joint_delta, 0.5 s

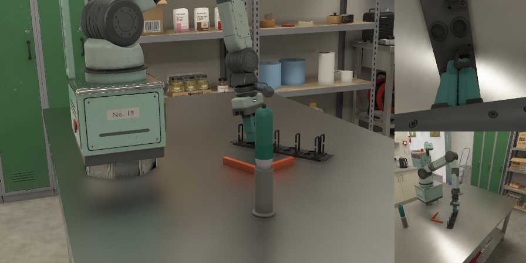R joints -24 55 -12 120 -3 4 -103, 396 30 28, 8 -15 -99, -84 -54 1, 6. Camera -203 -1332 449, 29 92 -26, 95 -31 -3

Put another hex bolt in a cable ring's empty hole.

R504502501499498499498494
